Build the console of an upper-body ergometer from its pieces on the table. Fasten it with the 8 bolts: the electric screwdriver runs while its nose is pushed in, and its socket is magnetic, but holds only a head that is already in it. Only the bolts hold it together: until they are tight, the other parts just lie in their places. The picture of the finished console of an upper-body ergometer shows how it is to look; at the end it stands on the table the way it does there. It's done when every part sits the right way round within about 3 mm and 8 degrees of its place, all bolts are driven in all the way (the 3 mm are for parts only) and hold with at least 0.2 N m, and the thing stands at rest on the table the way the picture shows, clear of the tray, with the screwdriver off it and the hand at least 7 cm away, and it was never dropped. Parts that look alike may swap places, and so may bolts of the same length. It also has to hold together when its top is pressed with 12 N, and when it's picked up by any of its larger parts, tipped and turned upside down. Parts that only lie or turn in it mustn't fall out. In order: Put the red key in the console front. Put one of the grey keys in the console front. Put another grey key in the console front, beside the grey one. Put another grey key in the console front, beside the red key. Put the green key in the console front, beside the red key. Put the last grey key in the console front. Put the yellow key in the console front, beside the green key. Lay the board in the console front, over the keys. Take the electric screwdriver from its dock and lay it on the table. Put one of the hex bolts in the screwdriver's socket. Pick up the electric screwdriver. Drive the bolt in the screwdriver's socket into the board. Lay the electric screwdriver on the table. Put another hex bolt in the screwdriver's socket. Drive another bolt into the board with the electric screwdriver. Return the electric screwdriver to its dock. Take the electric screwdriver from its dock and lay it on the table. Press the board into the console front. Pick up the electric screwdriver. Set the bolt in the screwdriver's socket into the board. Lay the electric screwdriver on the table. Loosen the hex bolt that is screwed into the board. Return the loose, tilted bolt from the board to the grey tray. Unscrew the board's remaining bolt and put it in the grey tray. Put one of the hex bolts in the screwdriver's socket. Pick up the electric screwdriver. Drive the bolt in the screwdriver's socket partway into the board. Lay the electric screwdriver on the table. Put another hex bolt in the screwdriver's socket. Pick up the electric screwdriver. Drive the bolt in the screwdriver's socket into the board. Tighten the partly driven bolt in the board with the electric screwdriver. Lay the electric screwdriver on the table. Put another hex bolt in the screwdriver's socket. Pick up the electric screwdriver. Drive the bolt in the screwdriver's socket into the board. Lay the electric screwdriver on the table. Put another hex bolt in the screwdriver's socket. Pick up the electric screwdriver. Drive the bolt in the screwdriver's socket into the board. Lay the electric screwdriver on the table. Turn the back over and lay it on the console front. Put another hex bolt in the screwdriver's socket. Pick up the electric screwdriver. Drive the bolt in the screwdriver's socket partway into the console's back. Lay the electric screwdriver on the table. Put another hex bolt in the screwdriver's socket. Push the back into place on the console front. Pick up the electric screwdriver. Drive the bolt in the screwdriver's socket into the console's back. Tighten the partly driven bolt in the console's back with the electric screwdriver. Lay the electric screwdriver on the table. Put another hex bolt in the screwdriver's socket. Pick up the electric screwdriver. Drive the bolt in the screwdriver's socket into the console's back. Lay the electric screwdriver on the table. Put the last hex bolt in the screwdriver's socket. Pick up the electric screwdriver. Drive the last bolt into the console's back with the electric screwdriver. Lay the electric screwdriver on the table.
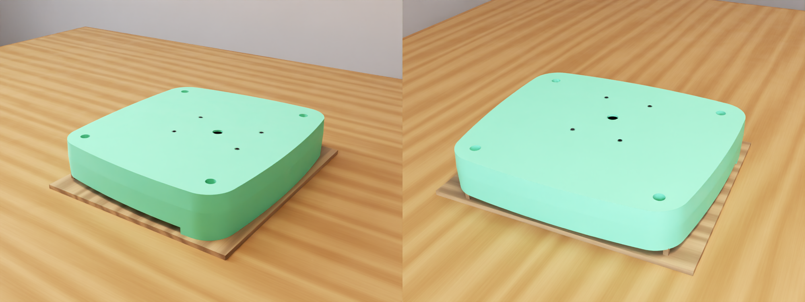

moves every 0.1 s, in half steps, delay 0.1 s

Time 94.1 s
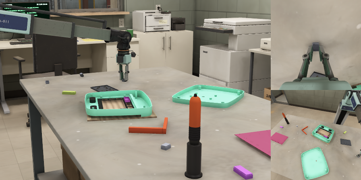C513 R481614795501600500585499448019e461551781

R500466494501496497500
R497454475501486497500
R493454449502470499500
R488466419502454499500
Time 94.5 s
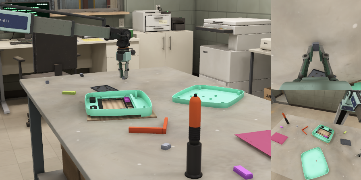C513 R480610794502600500587498450019e460547779

R485480394504440499500
R480488383503434497500
R478490378503432497500
R479490379502430495500
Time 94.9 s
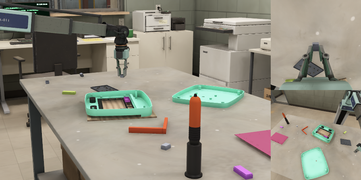C513 R478605777503600503598498480019e457542763

R479490379502430495500
R479490381502430495500
R479490381502430495500
R479492381502430493500
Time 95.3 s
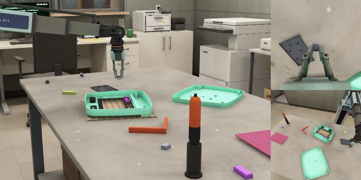C513 R474603756504600507598494521019e451541742

R479494381502430493500
R479494381500430494500
R481492381499430492500
R483492380499432492500
